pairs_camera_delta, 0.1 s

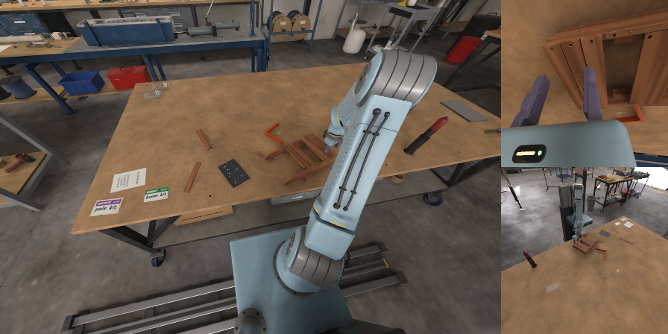R 366 -81 790, 8 57 81, -88 43 -21, 48. Base. Camera 675, 0 -61 -79

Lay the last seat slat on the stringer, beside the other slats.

position x=+17 y=-8 z=-8 rotation rx=-1.8 ry=-3.2 rz=+2.5 | base forward=+0 left=+0 turn_left=+0.0
